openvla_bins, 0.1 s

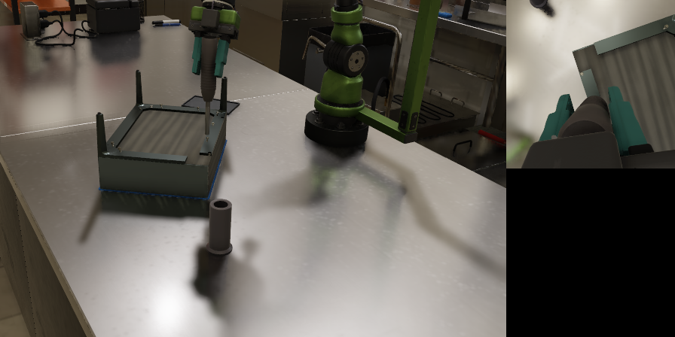R -94 -205 1199, -15 99 1, -97 -15 18, 37. Camera 604, 5 -89 -44

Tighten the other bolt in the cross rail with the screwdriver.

128 129 129 128 128 128 73
